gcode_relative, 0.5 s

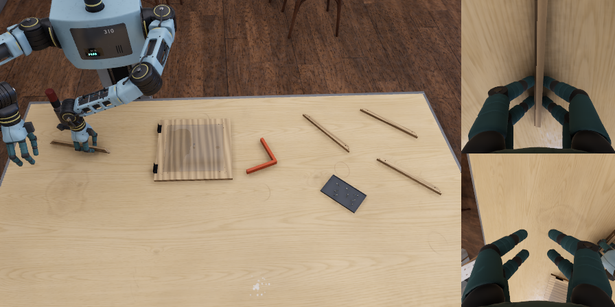R 544 -256 1017, 31 -1 -95, -95 0 -31, 30, tips 19 -23 131, 19 23 131, -19 23 131, -19 -23 131. L 339 -143 775, 0 0 -100, -94 35 0, 6, tips 19 12 130, 19 -10 131, -19 -11 130, -19 11 130. Base. Camera 1338 253 1995, -57 11 -81, 18 98 1

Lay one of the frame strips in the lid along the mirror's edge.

T1 G91 G1 X-7.1 Y17.9 Z-4.9 A1.4 B-2.4 C5.8 S30.4
T2 G91 G1 X0.4 Y1.3 Z40.9 A-0.1 B0.3 C0.5 S0.0
